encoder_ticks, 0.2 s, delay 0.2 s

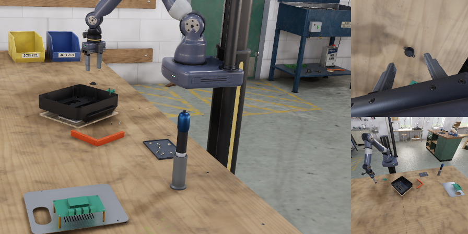R joints 28 49 92 0 39 -148, 454 -209 83, 0 0 -100, -87 -50 0, 61. Torso joints 528. Base. Camera 1053 1991 664, -40 -85 -33, -91 40 8
2366,2604,3092,2048,2497,364,61,528,0,0,2048

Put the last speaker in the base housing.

2365,2671,3083,2048,2437,359,43,528,0,0,2048
